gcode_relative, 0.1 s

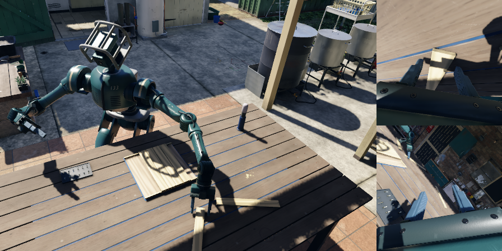R 515 -131 245, 34 94 0, 47 -17 87, 54. L 533 688 21, 49 9 -87, -17 99 0, 65. Base. Camera 1293 784 1104, -77 -19 -61, -28 96 6

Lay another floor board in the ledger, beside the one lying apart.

T2 G91 G1 X-0.1 Y0.1 Z-1.0
